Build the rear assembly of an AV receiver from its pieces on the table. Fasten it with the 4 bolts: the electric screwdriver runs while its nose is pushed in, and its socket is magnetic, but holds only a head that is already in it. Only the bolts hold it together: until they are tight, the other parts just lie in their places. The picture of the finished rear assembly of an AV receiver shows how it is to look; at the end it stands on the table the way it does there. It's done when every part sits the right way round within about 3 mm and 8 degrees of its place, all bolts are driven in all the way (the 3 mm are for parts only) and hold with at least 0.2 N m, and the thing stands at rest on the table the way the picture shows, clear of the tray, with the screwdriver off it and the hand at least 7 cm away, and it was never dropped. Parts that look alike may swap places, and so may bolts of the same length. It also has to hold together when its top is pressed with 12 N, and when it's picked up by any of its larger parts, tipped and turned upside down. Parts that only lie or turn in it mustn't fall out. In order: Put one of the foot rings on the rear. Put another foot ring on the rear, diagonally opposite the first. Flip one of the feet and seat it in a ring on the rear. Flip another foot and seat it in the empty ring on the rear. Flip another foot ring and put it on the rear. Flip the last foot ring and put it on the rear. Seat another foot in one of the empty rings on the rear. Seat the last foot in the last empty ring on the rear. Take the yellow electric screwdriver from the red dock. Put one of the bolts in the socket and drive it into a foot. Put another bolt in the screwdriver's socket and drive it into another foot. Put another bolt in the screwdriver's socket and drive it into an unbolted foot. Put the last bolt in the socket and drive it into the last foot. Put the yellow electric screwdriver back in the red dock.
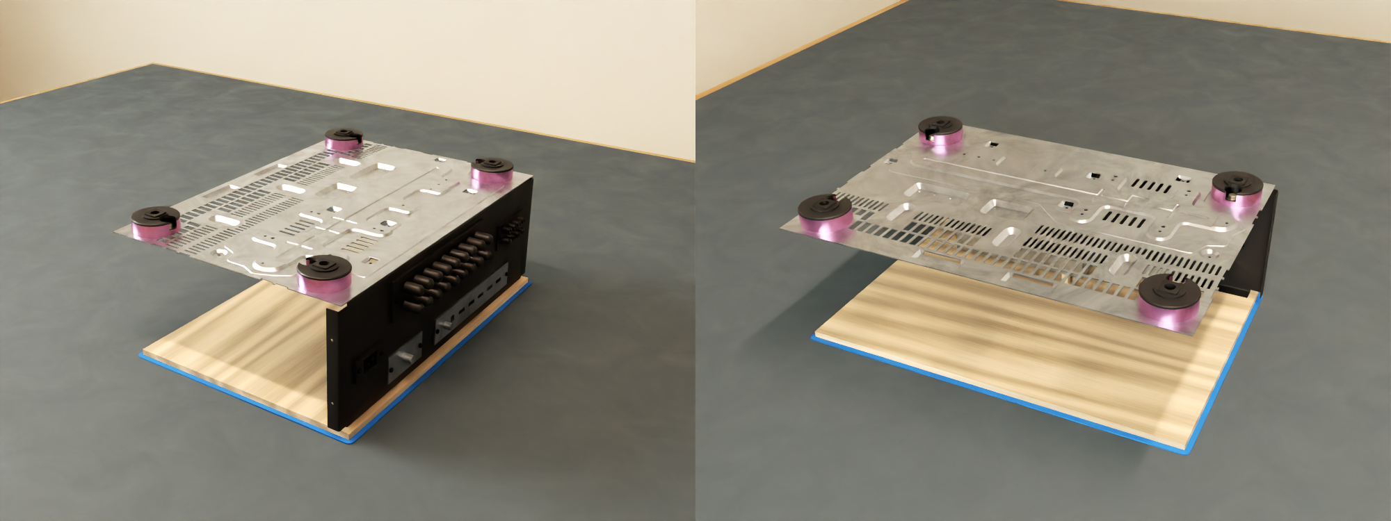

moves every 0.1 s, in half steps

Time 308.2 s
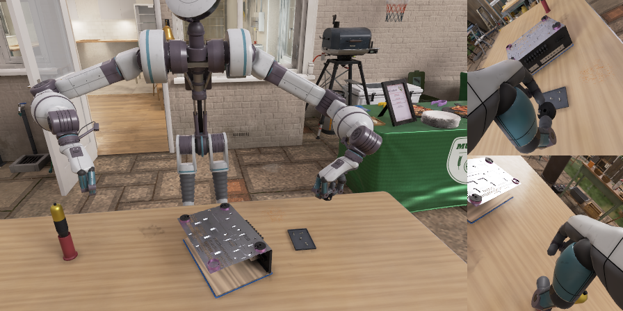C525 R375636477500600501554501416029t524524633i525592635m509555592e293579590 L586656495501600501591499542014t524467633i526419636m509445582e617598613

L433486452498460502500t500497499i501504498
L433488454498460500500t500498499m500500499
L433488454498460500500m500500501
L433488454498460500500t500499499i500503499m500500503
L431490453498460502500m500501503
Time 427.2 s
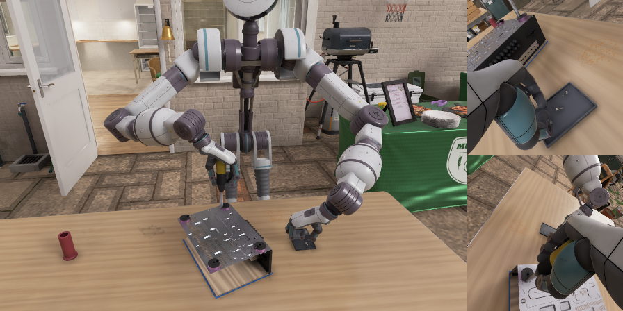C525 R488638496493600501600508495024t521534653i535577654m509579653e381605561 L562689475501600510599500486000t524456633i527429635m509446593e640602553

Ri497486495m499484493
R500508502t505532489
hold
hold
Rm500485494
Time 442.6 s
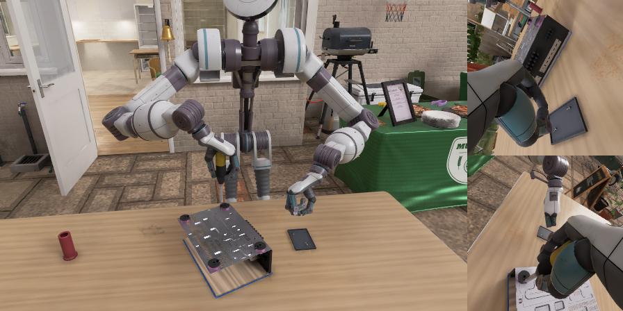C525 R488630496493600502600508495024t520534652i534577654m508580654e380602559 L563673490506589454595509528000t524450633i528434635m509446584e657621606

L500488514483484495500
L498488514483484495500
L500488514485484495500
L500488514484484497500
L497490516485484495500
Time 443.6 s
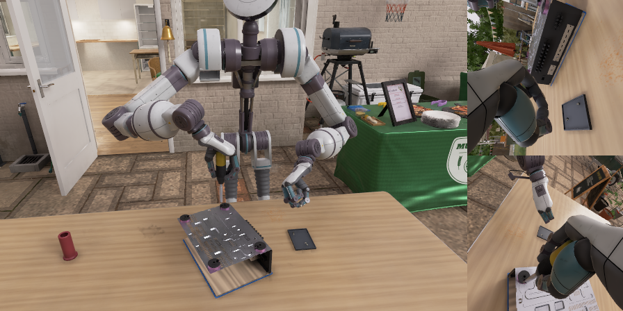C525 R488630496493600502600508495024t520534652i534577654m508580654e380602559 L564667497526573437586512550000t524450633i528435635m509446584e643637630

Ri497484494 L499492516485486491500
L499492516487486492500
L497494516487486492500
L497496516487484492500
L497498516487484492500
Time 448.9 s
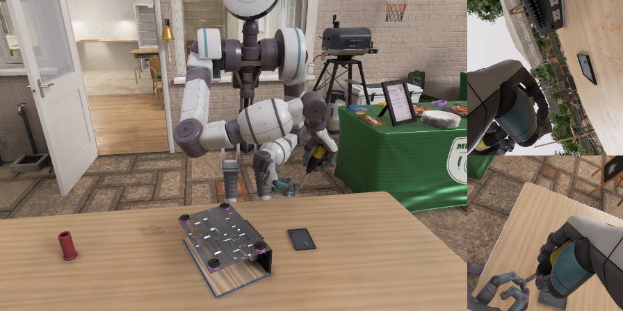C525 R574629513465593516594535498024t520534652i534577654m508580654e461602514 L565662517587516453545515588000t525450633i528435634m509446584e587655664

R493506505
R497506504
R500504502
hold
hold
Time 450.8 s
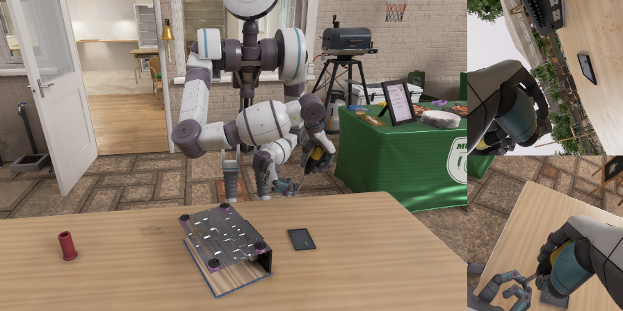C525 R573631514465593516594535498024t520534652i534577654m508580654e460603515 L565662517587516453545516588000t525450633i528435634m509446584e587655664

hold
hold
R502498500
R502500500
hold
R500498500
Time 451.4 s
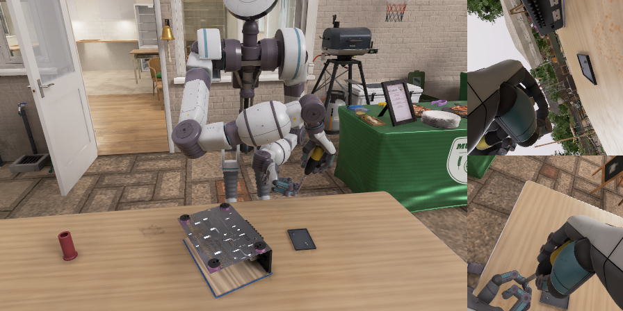C525 R573631514465592516594535498024t520534652i534577654m508580654e460603515 L565662517587516453545515588000t525450633i528435634m509446584e587655664

hold
R500498500
hold
R500500500
R498498502 Li500502499
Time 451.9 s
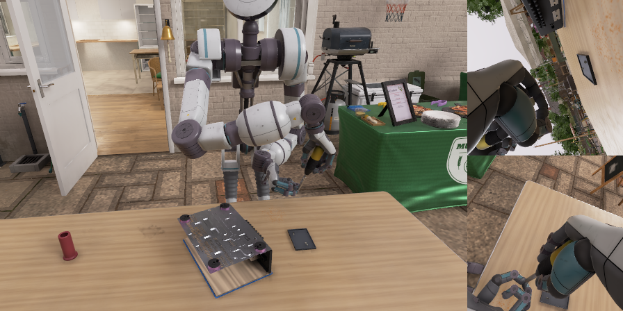C525 R573632514465592516594535498024t520534652i534577654m508580654e460603515 L565662517587516453545515588000t525450633i528435634m509446584e587655664

hold
R498500502
R498500502
R491496505497500493500
R486494508496498489500 L500498500
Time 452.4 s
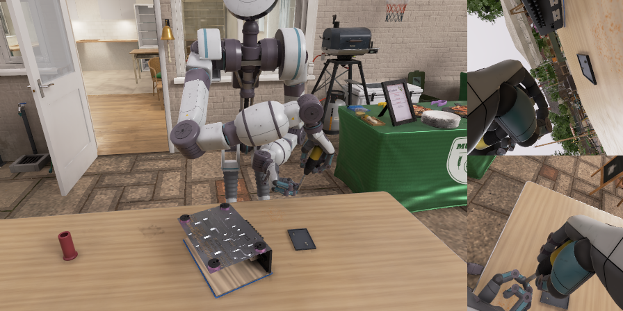C525 R572631514468593515594533498024t520534652i534577654m508580654e459604515 L565662517587516453545516588000t525450633i528435634m509446584e587655664

R486498508498490489500t504531490
R491500506501480492500
R495500503503474492500
R496500501505470493500
R496500501507462493500 Lt501497499
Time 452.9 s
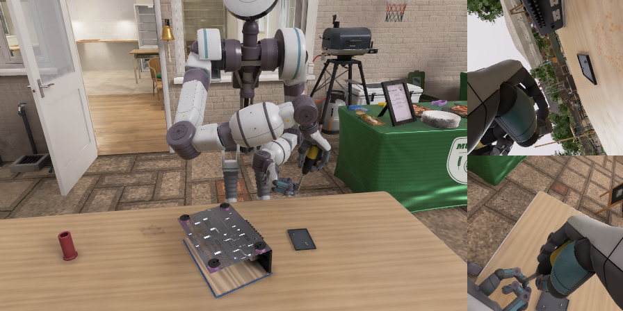C525 R570631515472595510595526518024t520534653i534577654m508580653e455605516 L565662517587516453545515588000t525450633i528435635m509446584e587655664

R496498501507464495500
R498498500500504500500
R502500500491548506500 Li501503498m500499499
R500500498486574508500 Lt501496498i501504498m500499498
R500498498484580507500m501484493 Lm500499497
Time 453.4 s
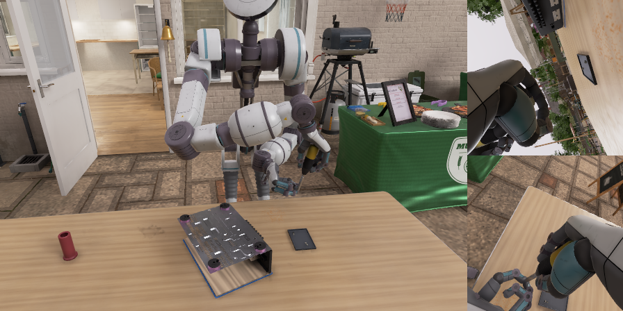C525 R570632515473595513596528494024t520534653i534577654m508580653e453606517 L565662517587515453545516588000t526450633i528435634m509445583e587655664

R500498498482580509500 Lt500497499i500502499m500500499
R502498500482580509500m500484493 Lm500501501
R502498500482580509500
R500498500483576507500 Lm500500502
R498498502485560503500
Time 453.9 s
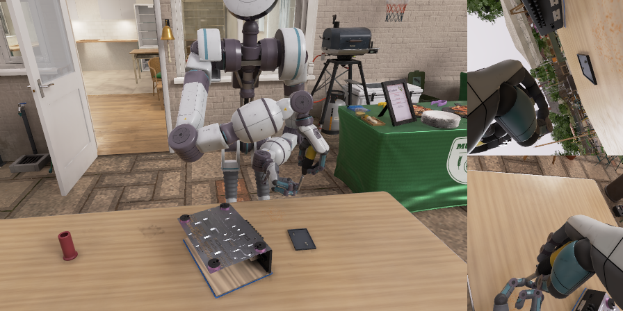C525 R570632515477596517568529433024t520534653i534577654m509580653e456609519 L565662517587516453545516588000t525450633i528435634m509445583e587655664

R494498501488544500500
R491498503488536498500
R491498503490534498500
R491498506490530496500
R493500505490528496500
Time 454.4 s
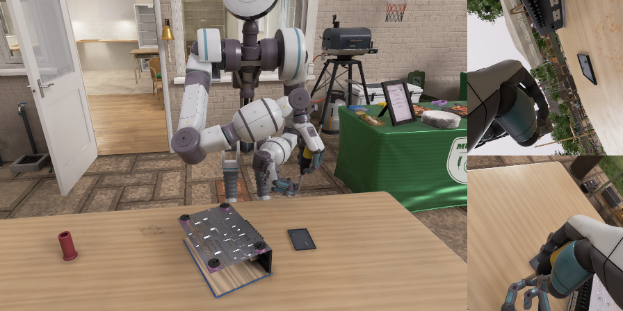C525 R569632515484597515548521415024t520534653i534577654m509580653e457613521 L565662517587516453545515588000t525450633i528435634m509445584e587655664

R491500506491524494500
R489500504493524493500
R485498503494522491500
R484498507492520490500t504532489
R484500507492518488500
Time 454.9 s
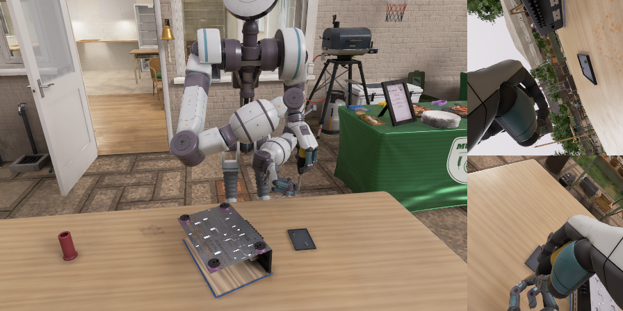C525 R566632517495599510529511405024t520534653i534577654m509580653e455618525 L565662517587516453545515588000t525450633i528435635m509445584e587655664

R486502510492512488500 Li500503498
R491500506493492493500 Lt500496498m500500499
R493500507495472495500 Li501504498m500500498
R493500503497462495500 Lt500495497m500500497
R494502501499456496500 Lm500500497
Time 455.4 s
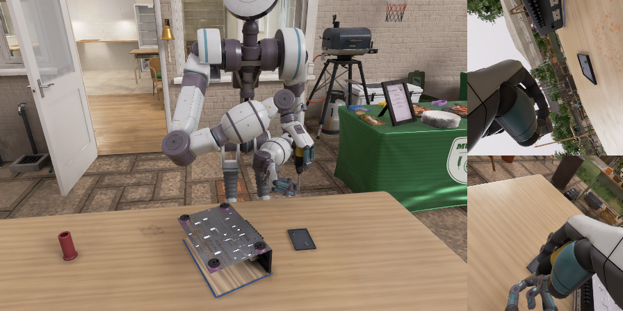C525 R564632518500600506544505410024t520534653i534577654m509580653e446618527 L565662517587515453545515588000t526450633i528435634m509445581e587655664

R496502501498442498500 Lm500499497
R497500504498428500500
R500498502498420502500
R500498500500426500500
R500500500500452500500t505532489
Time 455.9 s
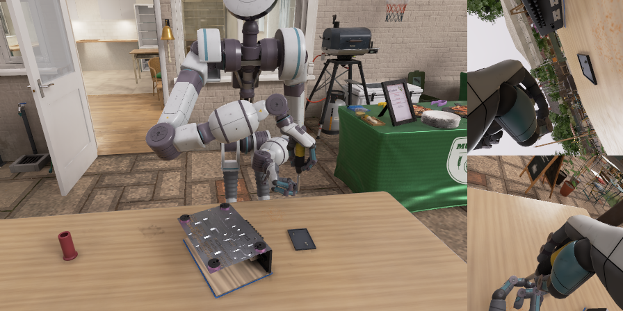C525 R564632518497600503586505450024t520534653i534577654m509580653e433609524 L565662517587515453545515588000t525450633i528436634m509444579e587655664

R500500500
hold
Rt504532489
hold
hold
Re553630593
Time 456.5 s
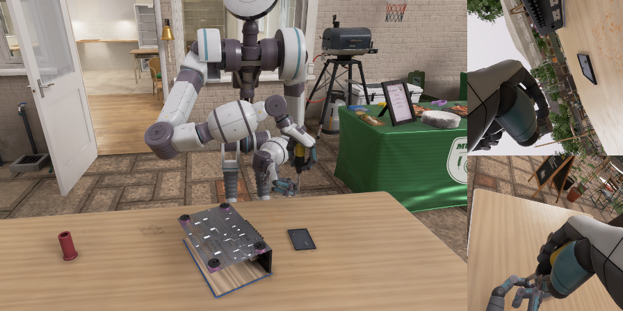C525 R564632518497600503588504453024t521533653i534577654m509580653e432608524 L565662517587515453545515588000t525450633i528436634m509444579e587655664

hold
Lt500496498i500502499
L500500502t500497499i500501500
R500498500 Lt499499500i499499501m500501502
Lm500501504
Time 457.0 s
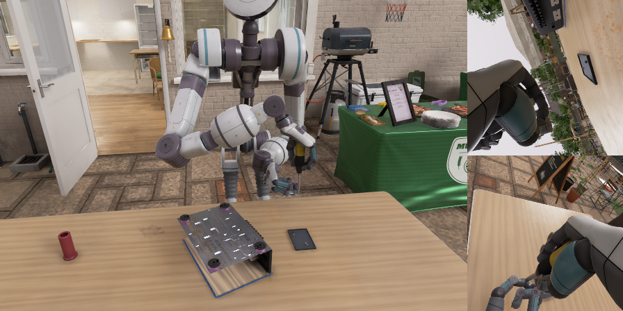C525 R564631518497600503588504453024t521533653i534577654m509580653e439625535 L565662517587515453545516588000t525449633i528436634m509444579e587655664

Lm500501505
Li500501500m500501504
Lm500500503
Lm500500502
hold
R500496500 Lm500500501
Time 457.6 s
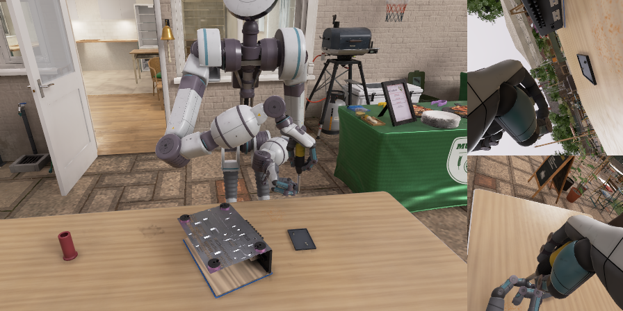C525 R564632518497600503588504453024t521533653i534577654m509580653e439625535 L565662517587515453545516588000t525450633i528435635m509445586e587655664

R500490500
R500484500
R500480500
R498474500
R498470502 L500498500
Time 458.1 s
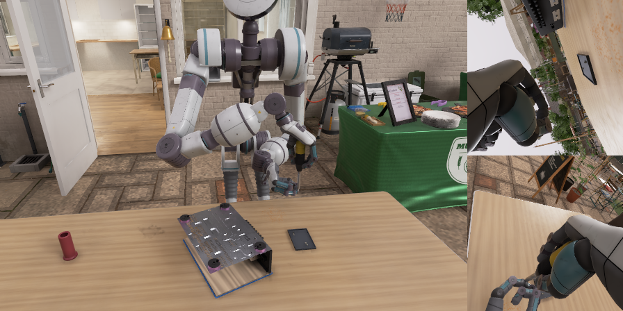C525 R564629518497600503588504453024t521533653i534577654m509580653e440623534 L565662517587515453545516588000t524450633i528435635m509445586e587655664

R500470500 L500500500
R500476500
R500504500 L500500500
hold
hold
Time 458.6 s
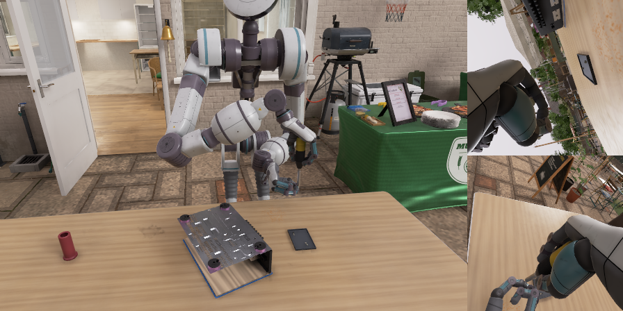C525 R564626518497600503588504453024t521533653i534577654m509580653e440623533 L565662517587516453545516588000t524450633i528435635m509445586e587655664

hold
hold
hold
hold
hold
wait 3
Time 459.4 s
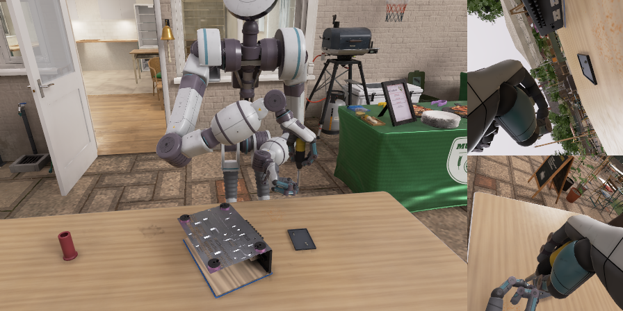C525 R564627518497600503588504453024t521533653i534577654m509580653e440623533 L565662517587516453545516588000t524450633i528435635m509445586e587655664

hold
hold
hold
hold
hold
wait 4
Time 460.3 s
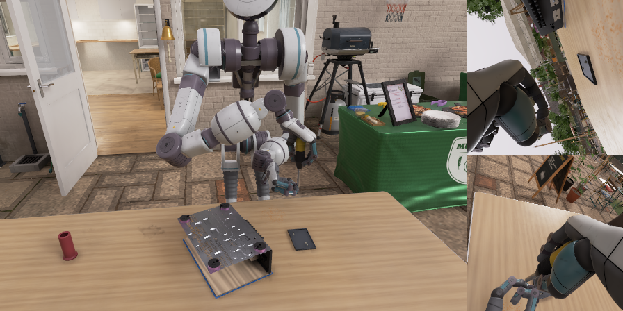C525 R564627518497600503588504453024t521533653i534577654m509580653e440623533 L565662517587516453545516588000t524450633i528435635m509445586e587655664

hold
hold
hold
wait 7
R498490500
R496480497
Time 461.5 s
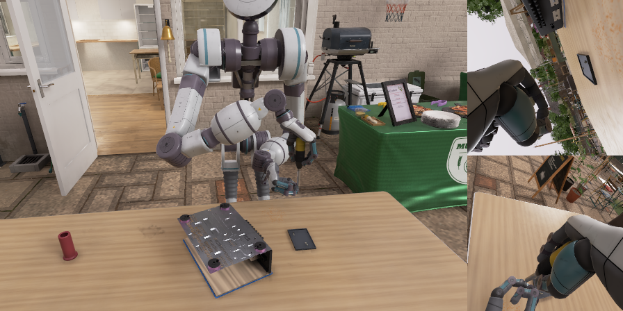C525 R564626518497600503588504453024t521533653i534577654m509580653e440623533 L565662517587516453545515588000t524450633i528435635m509445586e587655664

R490462488 L498498498502502502500
R484446477502500502500 L499498494503506507500
R474426463501498504500 L498498486506512511500
R466416451503498505500 L498498479509516516500
R459412442503498507500 L496498475515522519500
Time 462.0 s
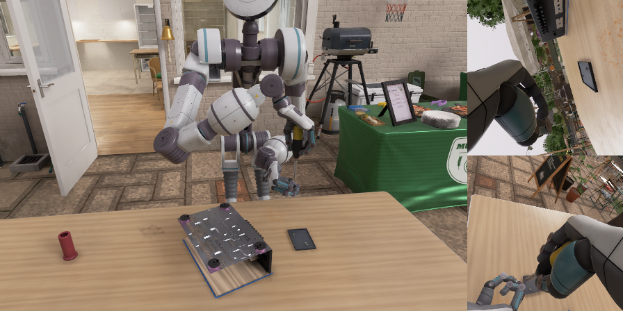C525 R558610510494600504589507454024t521533653i534577654m509580653e440614526 L564662514581525447551515585000t524450633i528435635m509445586e590655664

R452418437503498507500 L497498473516524523500
R447424430503498507500 L497498471518526524500
R444434425503498507500 L495498469518526524500
R439444418503498507500 L496500467521528522500
R436452416503498507500 L496502467521528522500
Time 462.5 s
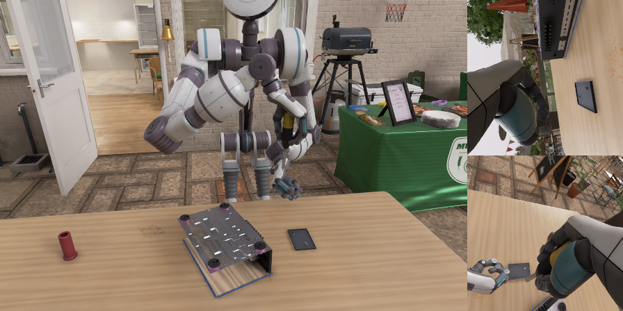C525 R543593492489599507589513456024t521533653i534577654m509580653e435601518 L562663506561548437566513574000t524450633i528435635m509445586e605654655

R434462411503500507500 L498504467522526522500
R435470409503500507500m500485494 L497506469523526520500
R431480409503498505500 L497510469525526519500t500500499i500499500m500500502
R429488408501498504500 L498512467525528517500t500503500i500496501m500501504
R431498409501498506500 L498514467527526517500t500504500i499495501m500501505
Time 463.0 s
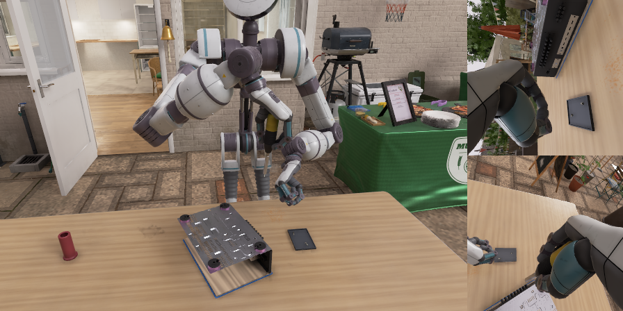C525 R526588470484598509589518458024t521534653i534577654m509580654e427591516 L560666498538568437579511560000t524451633i528433635m509446589e629646636

R431506409501498506500 L500514467527526517500t500502500i499497500m500501504
R432518413501498506500 L499516469528526515500t500502500i499497500m500499503
R430528413501498506500 L501518470528528513500
R434538415501498506500 L499520471528528513500i500499500
R437546418501498506500 L501522472530526511500t500501500i500499500
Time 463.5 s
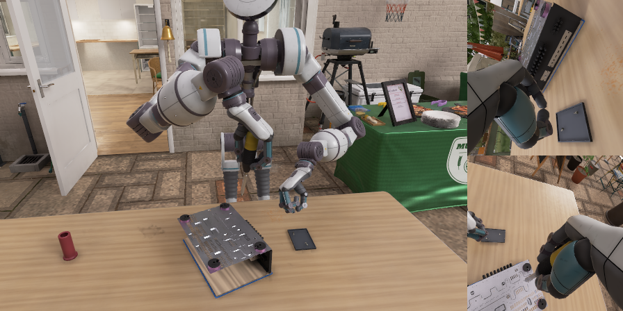C525 R509595448479597511589524460024t521534653i534577654m509580654e422587515 L559671491517584449590508543000t524454633i527429636m509446593e647633615

R444558423501498506500i497485495 L501524474531526509500t500501500
R448564426501500506500 L501524474531526509500
R451574431501500506500 L500528476531526508500
R454578437501498506500m499484493 L500528476532526506500t500501500
R460576450 L498528477532526504500
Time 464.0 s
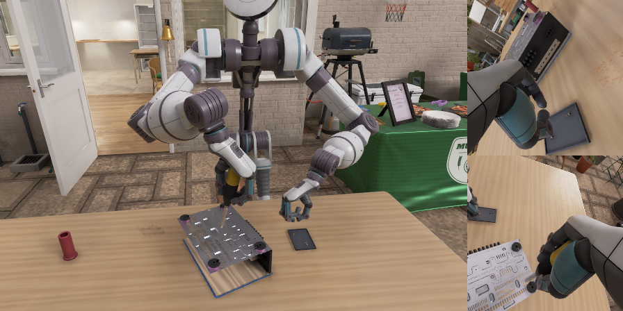C525 R495613430474596514588529462024t521534653i534577654m509580654e423587515 L558678486504595469597504524000t524455633i527428636m509446593e652622595

R468568460499498504500 L498530479532526504500
R478548474 L497532481530526501500
R490530486497498504500 L499530482531526499500t500501500i500499500
R497510493498500502500 L498528486527524499500
R500502498 L498524487523520498500
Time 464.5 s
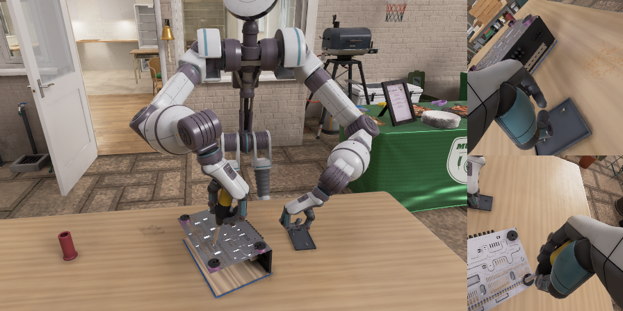C525 R491622425472595514587531463024t521534653i534577654m509580654e424589515 L557685482499600493600501503000t524456633i527428636m509446593e645620578

L497520493517514497500
L499510494511508498500
L500504500506504499500
hold
hold
hold
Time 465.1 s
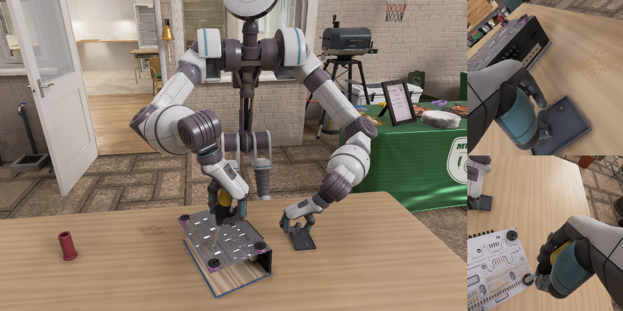C525 R491622425472595513587531462024t521534653i534577654m509580654e424589515 L557687482500600500600500498000t524456633i527428636m509446593e640620572

hold
hold
hold
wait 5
R502500500
R505508497
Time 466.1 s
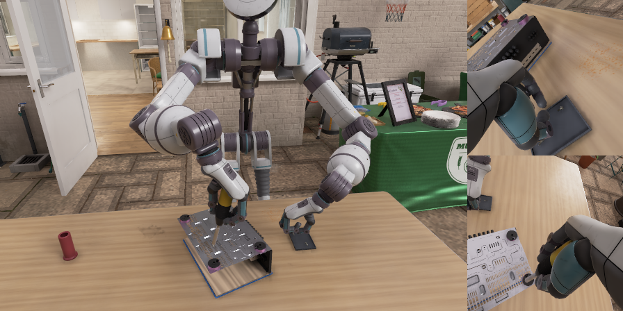C525 R491623425472595513587531462024t521534653i534577654m509580654e424589515 L557687482500600500600500498000t524456633i527428636m509446593e640620572

R510518490
R517530485 L500500500
R524538482
R519538487
R507532495
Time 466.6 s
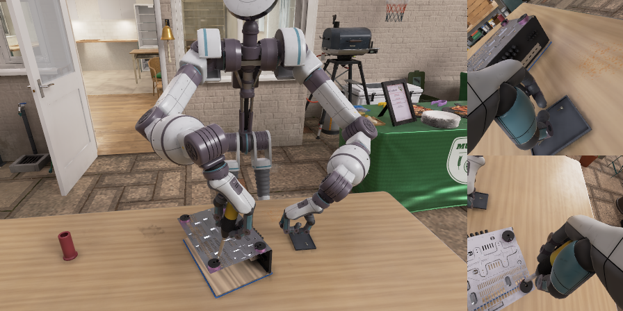C525 R495631421472595514587531463024t521534653i534577654m509580654e429591514 L557688482500600500600500498000t524456633i527428636m509446593e640620572

R498522500
R496516501
R498510502
R500506502
hold
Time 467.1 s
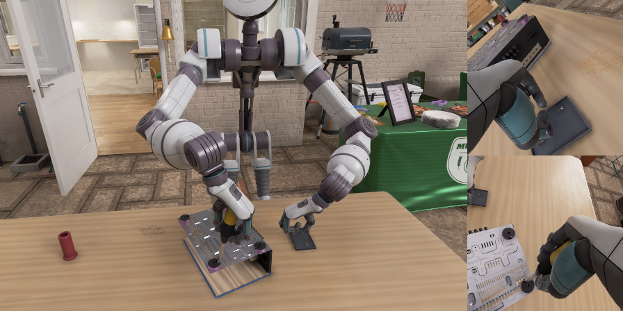C525 R495635421472595513587531462024t521534653i534577654m509580654e429593515 L557687482500600500600500498000t524456633i527428636m509446593e640620572

R500498500
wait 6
R500498500
hold
R500500500
hold
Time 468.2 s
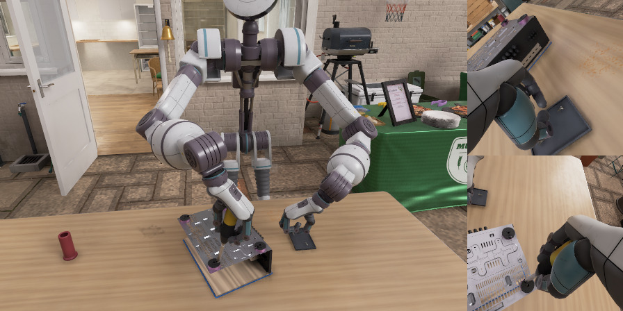C525 R494635421472595513587531462024t521534653i534577654m509580654e429593515 L557687482500600500600500498000t524456633i527428636m509446593e640620572

hold
hold
hold
R502500500
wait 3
R498498500
hold
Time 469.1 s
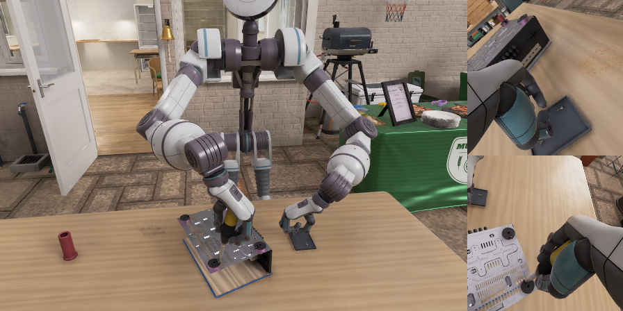C525 R495636421472595513587531462024t521534653i534577654m509580654e429593515 L557687482500600500600500498000t524456633i527428636m509445593e640620572

hold
Re514516502
hold
Rt505532489
hold
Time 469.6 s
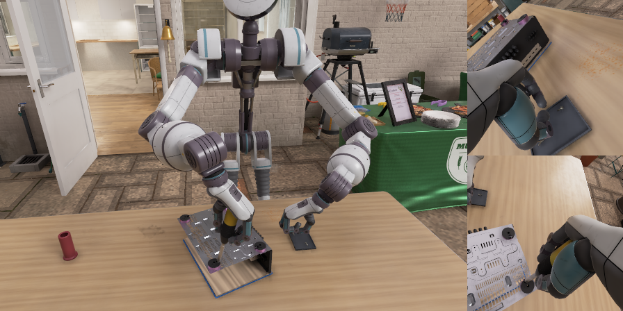C525 R495635421472595513587531462024t521534653i534577654m509580654e431595516 L557687482500600500600500498000t524456633i527428636m509446593e640620572

R502498500
R502500500
Rt504532489
R502498500
hold
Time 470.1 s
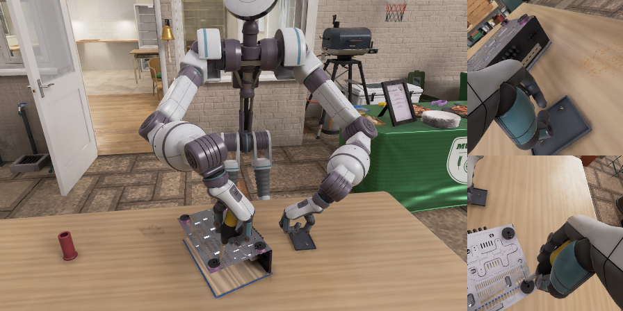C525 R495636421472595513587531462024t522534653i534577654m509580654e431595516 L557687482500600500600500498000t524456633i527428636m509446593e640620572

R502498500
hold
R493498503497500493500
R484496507494500487500
R474496512491500480500
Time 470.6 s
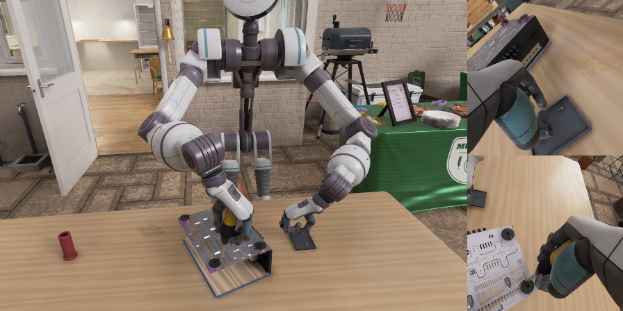C525 R494636422476596512589527462024t522534653i534577654m509580654e429597518 L557687482500600500600500498000t524456633i527428636m509446593e640620572

R471496515490498478500
R469498515490500478500
R471500513492500478500t503532489
R481500507495500485500
hold
